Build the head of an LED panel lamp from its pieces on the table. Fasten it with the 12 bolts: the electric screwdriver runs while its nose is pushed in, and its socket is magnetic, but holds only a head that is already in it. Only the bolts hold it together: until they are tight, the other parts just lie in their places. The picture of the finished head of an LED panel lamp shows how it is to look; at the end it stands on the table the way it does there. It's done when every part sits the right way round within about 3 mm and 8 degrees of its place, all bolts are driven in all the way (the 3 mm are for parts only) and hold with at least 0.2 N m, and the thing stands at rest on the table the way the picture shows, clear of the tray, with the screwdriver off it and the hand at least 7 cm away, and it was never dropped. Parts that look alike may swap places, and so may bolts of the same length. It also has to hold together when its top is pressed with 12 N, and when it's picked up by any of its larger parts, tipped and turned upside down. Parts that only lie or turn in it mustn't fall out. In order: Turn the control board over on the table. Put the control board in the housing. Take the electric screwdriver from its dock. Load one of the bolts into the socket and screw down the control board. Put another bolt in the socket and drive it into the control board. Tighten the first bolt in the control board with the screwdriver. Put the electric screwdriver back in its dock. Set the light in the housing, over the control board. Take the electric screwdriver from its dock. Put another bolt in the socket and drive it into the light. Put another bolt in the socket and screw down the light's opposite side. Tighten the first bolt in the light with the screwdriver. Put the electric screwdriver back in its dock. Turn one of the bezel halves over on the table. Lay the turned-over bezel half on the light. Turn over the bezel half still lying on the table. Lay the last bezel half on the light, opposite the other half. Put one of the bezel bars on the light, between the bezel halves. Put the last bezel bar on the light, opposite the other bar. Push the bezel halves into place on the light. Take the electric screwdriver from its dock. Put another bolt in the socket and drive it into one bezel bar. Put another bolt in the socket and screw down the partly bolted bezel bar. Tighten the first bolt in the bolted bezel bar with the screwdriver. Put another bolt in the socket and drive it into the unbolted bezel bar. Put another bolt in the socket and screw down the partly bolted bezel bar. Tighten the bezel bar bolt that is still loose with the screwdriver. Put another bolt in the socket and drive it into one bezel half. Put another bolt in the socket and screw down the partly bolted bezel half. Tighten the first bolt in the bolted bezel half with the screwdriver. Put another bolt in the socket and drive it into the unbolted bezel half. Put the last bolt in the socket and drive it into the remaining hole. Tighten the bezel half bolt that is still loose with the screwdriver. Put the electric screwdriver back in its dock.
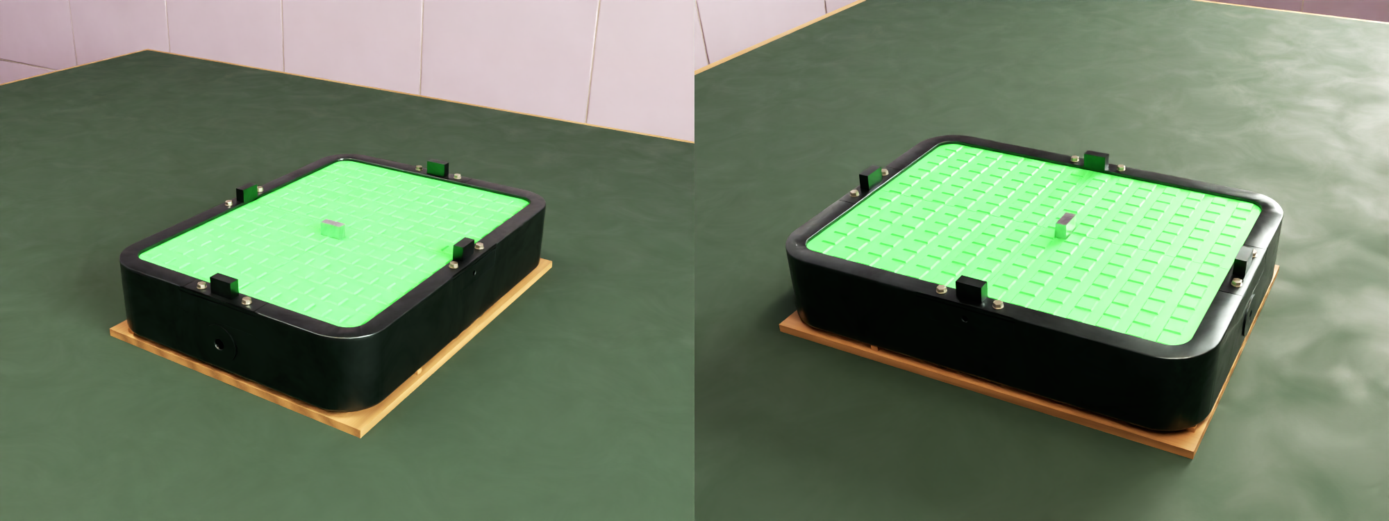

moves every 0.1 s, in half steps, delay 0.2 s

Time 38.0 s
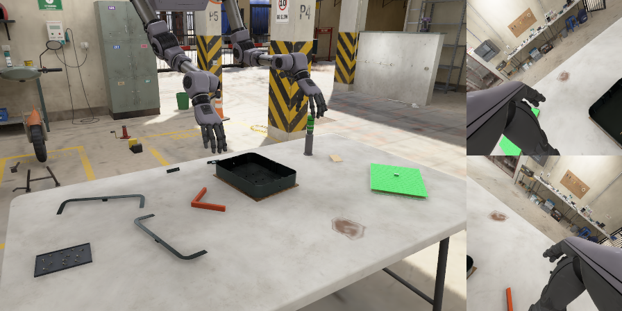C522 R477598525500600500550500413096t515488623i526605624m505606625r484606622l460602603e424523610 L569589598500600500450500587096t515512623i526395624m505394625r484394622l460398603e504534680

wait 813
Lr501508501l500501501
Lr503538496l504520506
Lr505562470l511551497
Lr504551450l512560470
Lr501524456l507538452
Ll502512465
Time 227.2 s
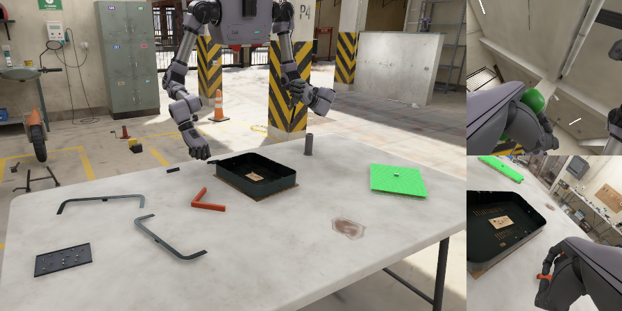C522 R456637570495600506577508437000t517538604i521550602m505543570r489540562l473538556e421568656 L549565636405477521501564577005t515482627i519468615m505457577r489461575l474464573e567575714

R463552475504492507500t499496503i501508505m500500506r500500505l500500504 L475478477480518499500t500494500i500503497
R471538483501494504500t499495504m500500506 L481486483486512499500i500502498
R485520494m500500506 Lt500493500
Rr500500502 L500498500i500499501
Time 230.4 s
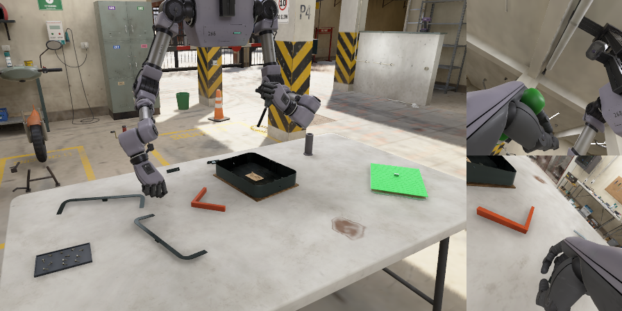C522 R417650518489599508581514443001t515535609i522558609m505543575r489540566l473538559e395566596 L514561584410481538511577563005t515482627i519468615m505457577r489461575l474464573e533572650

Li500503498 B539439500
Li500502498 B539439499
Li500501499 B539439499
Lt500493500 B538440500
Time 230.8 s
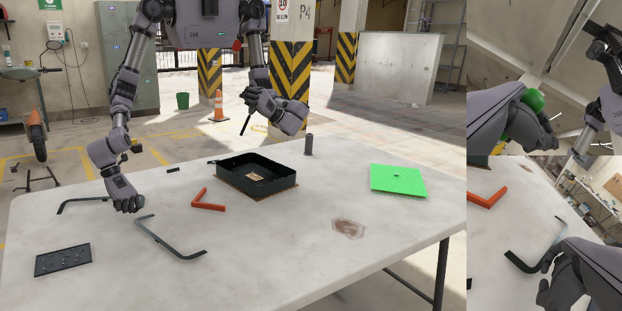C522 R401650491489599508581514443001t515535609i522558609m505543575r489540566l473538559e379566570 L498561558410481538511577563005t515482627i519468615m505457577r489461575l474464573e517572623

B536443500
B535446500
B532450500
B529454500
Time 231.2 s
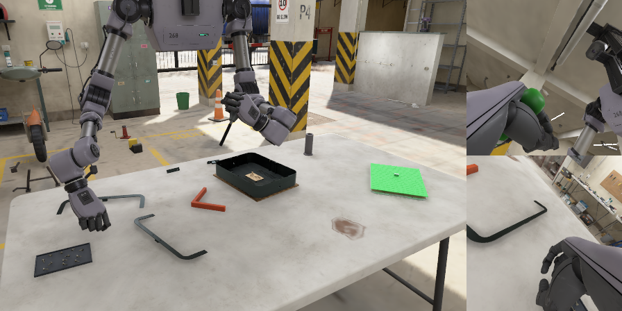C522 R385650466489599508581514443001t515535609i522558609m505543575r489540566l473538559e363566545 L481561532410481539511577563005t515482627i519468615m505457577r489461575l474464573e501572598

Li500500501 B527458500
B524463500
Li500501499 B520468500
Lt500494500i500503498 B517474500
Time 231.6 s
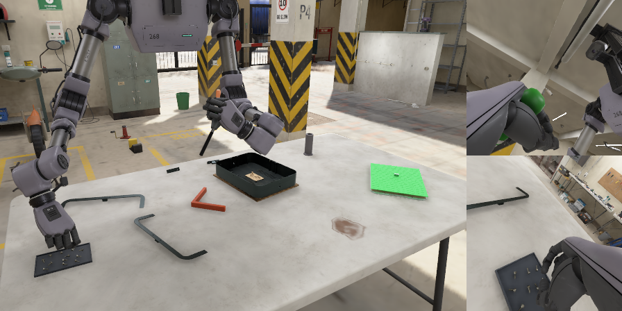C522 R372649446489599508581514443001t515535609i522558609m505543575r489540566l473538559e352566526 L469561512410481539511577563006t515482627i519467616m505457577r489461575l474464573e489572579

Li500502498 B513479499
Lt500493500i500501500 B509486499
B505492500
hold
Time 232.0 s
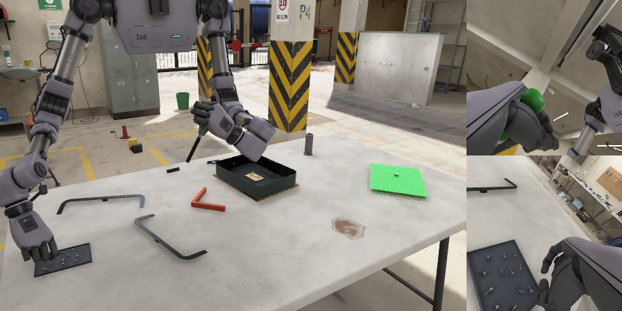C522 R366649435489599508581514442001t515535609i522558609m505543575r489540566l473538559e346566517 L462560501410481539511577563005t515483627i519468615m505457577r489461575l474464573e484572570

Li500502498
Lt500493500
hold
Li500500501
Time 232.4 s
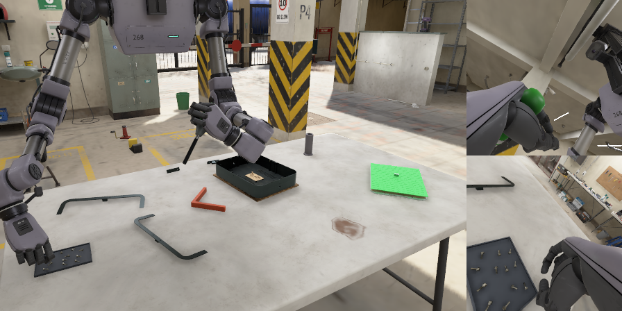C522 R365650434489599508581514442001t515535609i522558609m505543575r489540566l473538559e345566516 L462561500410481539511577563006t515483627i519468615m505457577r489461575l474464573e483572569

hold
Li500501500
Li500503497
hold
Li500501499
Li500499501
hold
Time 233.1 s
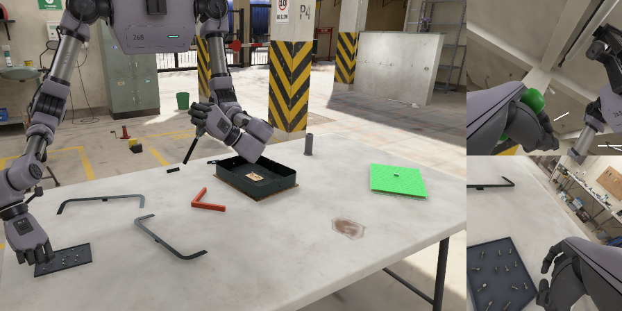C522 R365650434489599508581514442001t515535609i522558609m505543575r489540566l473538559e345566516 L462561500410481539511577563005t515483627i519468614m505457577r489461575l474464573e483572569

Li500501500
Li500502499
Li500502498
hold
hold
Li500500501
hold
hold
Li500502498
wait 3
Li500500501
hold
Li500501500
Li500503498
hold
Lt501493500i500502498
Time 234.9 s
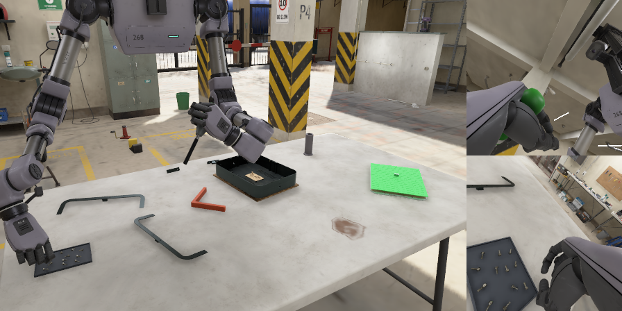C522 R365650434489599508581514442001t515535609i522558609m505543575r489540566l473538559e345566516 L462561500410481539511577563006t515483627i519467615m505457577r489461575l474464572e483572569

hold
hold
Li500500501
hold
Lt500493500i500501499
Li500503497
hold
Li500501500
Li500499501
hold
Li500501499
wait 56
Li500500501
hold
Li500501499
Li500503498
hold
Li500501500
Li500501499
hold
hold
hold
hold
hold
hold
hold
hold
hold
hold
hold
hold
hold
hold
hold
hold
hold
hold
hold
hold
hold
Li500500501
Li500500501
Li500501499
Li500503497
hold
Li500501500
Li500499501
hold
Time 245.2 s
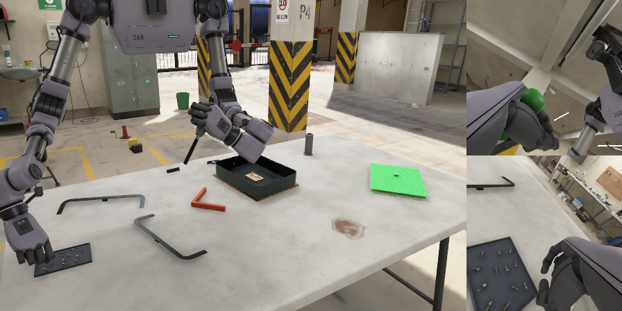C522 R365650434489599508581514442001t515535609i522558609m505543575r489540566l473538559e345566516 L462561500410481539511577563006t516483627i519467615m505457577r489461575l474464572e483572569

Li500501499
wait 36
R501500502500504500500
R502498509501508502500
R506498516503516505500 L500498500
R509498521505522505500
R512498528504530507500
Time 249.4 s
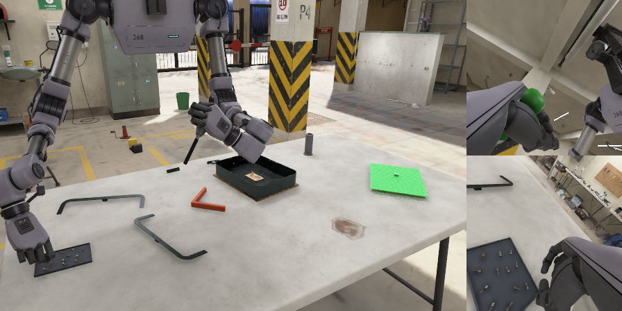C522 R365649436488599510577516438001t515535609i522558609m505543575r489540566l473538559e345567519 L462561500410481539511577563006t516483627i519467615m505457577r489461575l474464572e483572569

R511496530502534509500
R511496531502536509500 L500498498
R513496530501536506500
R514498528499538506500
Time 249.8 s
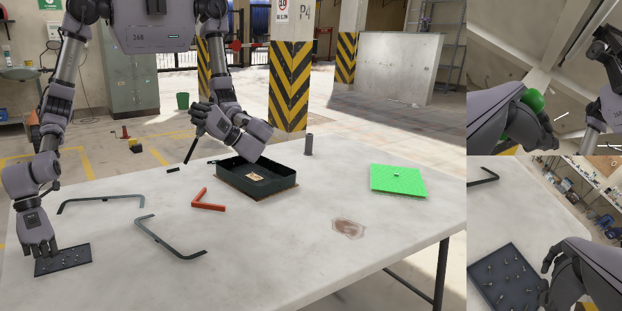C522 R368648442486598516559521422001t515535609i522558609m505543575r489540566l473538559e346570528 L462560500410481539511577563006t516483627i519467615m505457577r489461575l474464572e483572569

R514502528497538505500
R512504528495536503500 L502498500
R512506526493536502500
R510508525493536502500
